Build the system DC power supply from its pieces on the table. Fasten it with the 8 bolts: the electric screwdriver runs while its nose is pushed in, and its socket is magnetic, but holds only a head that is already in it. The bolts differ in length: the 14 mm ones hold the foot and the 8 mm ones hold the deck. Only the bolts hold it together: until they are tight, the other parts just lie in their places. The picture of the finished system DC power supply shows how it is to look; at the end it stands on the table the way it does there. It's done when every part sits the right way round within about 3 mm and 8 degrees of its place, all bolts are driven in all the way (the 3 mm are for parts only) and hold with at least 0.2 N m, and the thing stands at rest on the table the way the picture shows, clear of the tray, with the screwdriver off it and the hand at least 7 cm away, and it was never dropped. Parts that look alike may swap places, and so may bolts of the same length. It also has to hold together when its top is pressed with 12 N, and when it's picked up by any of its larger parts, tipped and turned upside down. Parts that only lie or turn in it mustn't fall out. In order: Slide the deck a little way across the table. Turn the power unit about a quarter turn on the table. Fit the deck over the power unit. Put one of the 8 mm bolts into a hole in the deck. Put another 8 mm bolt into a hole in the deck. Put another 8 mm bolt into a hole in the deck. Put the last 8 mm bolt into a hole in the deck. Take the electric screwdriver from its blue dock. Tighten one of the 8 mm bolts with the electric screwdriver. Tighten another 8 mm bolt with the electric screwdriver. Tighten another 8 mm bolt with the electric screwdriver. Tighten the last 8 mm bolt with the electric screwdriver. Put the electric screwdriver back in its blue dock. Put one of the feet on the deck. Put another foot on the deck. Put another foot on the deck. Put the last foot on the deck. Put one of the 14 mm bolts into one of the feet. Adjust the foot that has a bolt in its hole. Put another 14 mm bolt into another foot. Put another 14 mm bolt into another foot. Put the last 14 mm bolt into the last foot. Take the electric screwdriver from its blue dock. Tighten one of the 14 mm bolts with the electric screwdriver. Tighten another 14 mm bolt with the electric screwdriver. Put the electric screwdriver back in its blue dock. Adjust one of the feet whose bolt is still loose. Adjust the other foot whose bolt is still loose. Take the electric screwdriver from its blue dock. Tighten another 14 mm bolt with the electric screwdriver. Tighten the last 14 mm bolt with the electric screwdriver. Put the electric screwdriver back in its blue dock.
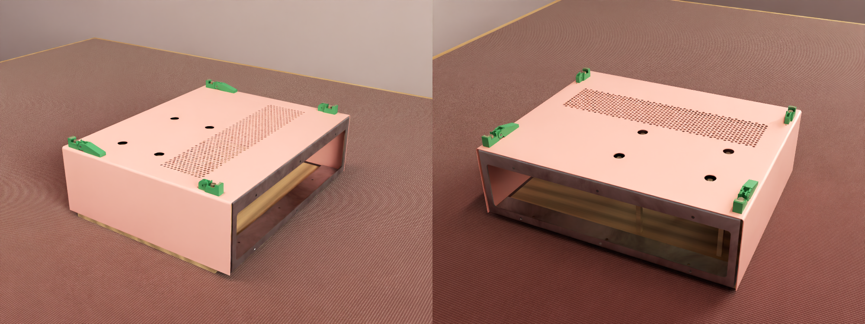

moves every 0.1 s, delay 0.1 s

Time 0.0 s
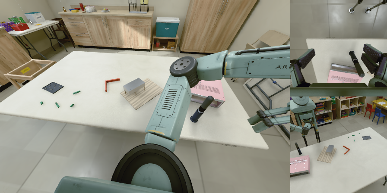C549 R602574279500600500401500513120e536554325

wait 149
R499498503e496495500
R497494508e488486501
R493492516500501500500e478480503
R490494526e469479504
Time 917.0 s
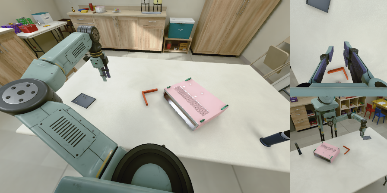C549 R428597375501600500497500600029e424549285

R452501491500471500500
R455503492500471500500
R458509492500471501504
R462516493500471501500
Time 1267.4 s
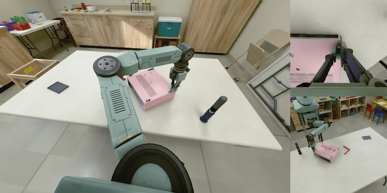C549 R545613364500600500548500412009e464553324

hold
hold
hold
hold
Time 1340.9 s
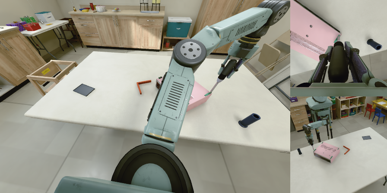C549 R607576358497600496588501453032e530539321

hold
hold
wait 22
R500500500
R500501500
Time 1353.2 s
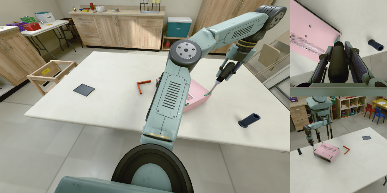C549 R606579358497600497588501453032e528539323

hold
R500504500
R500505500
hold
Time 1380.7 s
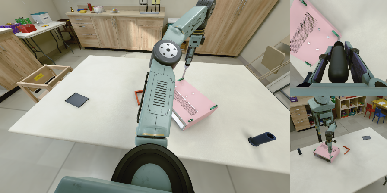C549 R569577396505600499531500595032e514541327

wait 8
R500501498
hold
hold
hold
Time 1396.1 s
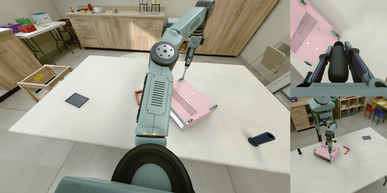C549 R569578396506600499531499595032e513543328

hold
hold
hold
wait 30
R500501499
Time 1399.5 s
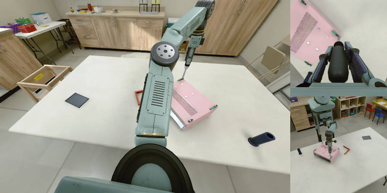C549 R569578396506600499531500595032e513543328

R500499499
R500496498
R502493497
R506491497
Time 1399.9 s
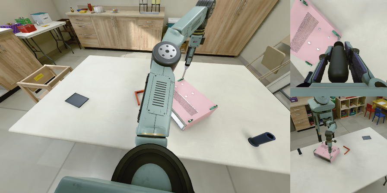C549 R569577395504600497531501595032e516542327

R509492497500499501500
R508495497
R504498498499500501500
R500498500
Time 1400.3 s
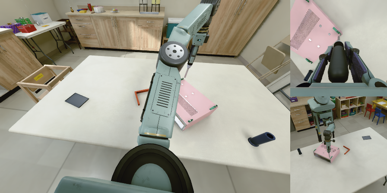C549 R572575394503600497531502595032e521542326

hold
hold
hold
R500499500
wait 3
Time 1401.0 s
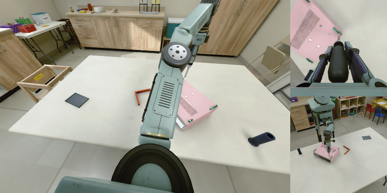C549 R572575394503600496531502595032e522542325

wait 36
R499499500
R496500502
R493502504
R493503505
R496503503
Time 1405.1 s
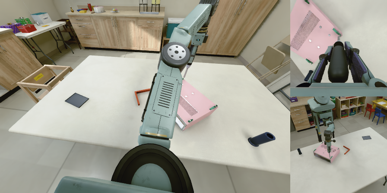C549 R570576396503600496530502595032e521543326

R498503501
R499502500
R500501500
hold
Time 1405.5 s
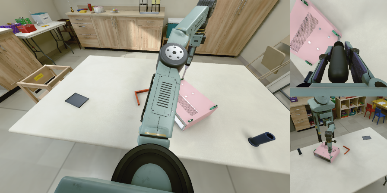C549 R569577396503600496531502595032e520543327

R500499500
hold
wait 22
R500500500
R500501500
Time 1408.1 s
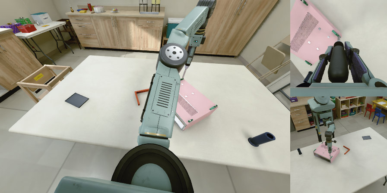C549 R569577396503600496531502595032e520543327

R500502499
hold
R499502500
hold
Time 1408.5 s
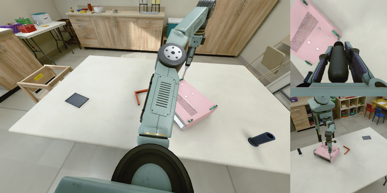C549 R570578396504600497531502595032e519543327

hold
hold
hold
hold
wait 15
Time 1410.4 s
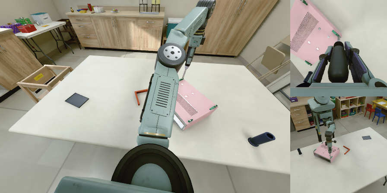C549 R569578396504600497531502595032e519543327

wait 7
R499501500
hold
hold
R499501500
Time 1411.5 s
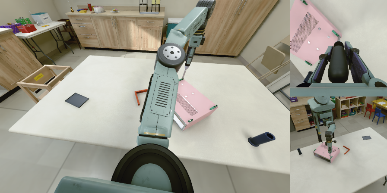C549 R569578396503600496531502595032e519543327

hold
hold
hold
R499501499
hold
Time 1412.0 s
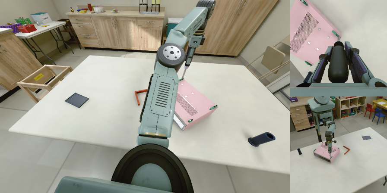C549 R569578396503600497531502595032e518543327

hold
R500501500
hold
hold
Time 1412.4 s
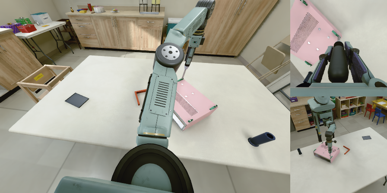C549 R569578396504600497531502595032e518543327

hold
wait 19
R500502500
R500503500
R500504500
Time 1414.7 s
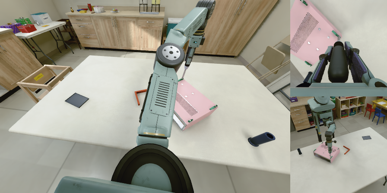C549 R569578396503600497531502595032e518543327

hold
hold
R500503500
R500504500
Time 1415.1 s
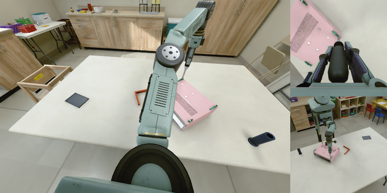C549 R569579396503600497531502595032e517544327

hold
hold
hold
R500504500
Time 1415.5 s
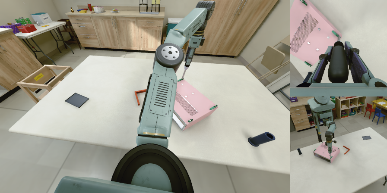C549 R569579396504600497530502595032e517544327

hold
hold
hold
R500504500
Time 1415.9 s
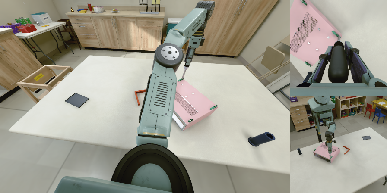C549 R569579396504600497530502595032e517544328

hold
R500504500
hold
hold
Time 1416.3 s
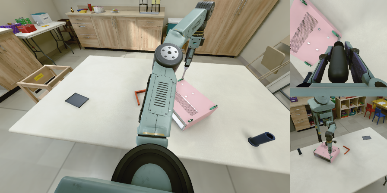C549 R569579396504600497530502595032e517544328

R500504500
hold
R500504500
hold
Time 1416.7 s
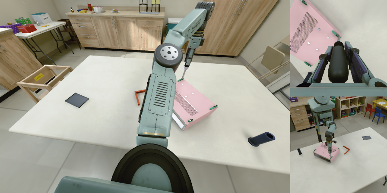C549 R569579396504600497530502595032e516544328

hold
R500504500
hold
R500504500
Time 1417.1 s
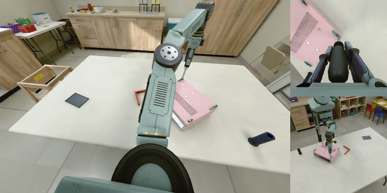C549 R569580396504600497530502595032e516544328

hold
R500504500
hold
R500504500
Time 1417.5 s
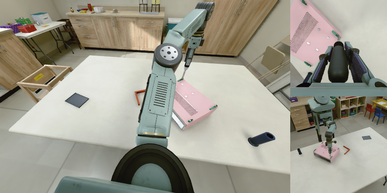C549 R569580396504600497530502595032e516544328

hold
R500504500
hold
R500504500
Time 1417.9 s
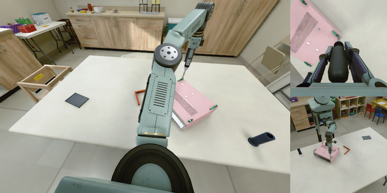C549 R569580396504600497530502595032e516544328

hold
R500504500
hold
R500504500
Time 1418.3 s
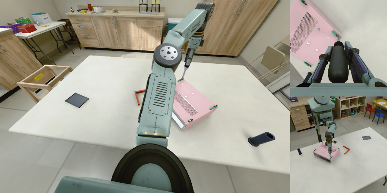C549 R569580396504600497530502595032e516544328

hold
R500504500
hold
R500504500
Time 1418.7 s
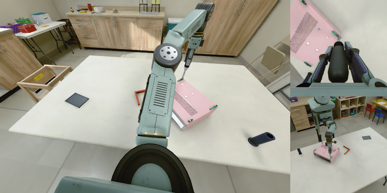C549 R569580396504600497530502595032e516544328

hold
R500504500
hold
R500504500
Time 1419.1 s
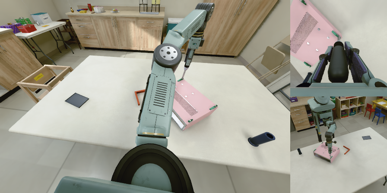C549 R569580396504600497530502595032e516544328

hold
R500504500
hold
hold
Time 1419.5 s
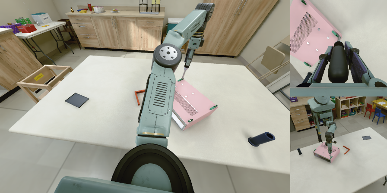C549 R569580396504600497530502595032e516544328

hold
hold
hold
hold
hold
hold
hold
hold
hold
hold
hold
hold
hold
hold
hold
hold
hold
hold
hold
hold
R500504500
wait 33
R500500500
R501494500
R505492494500502500500
R511491487500504500500
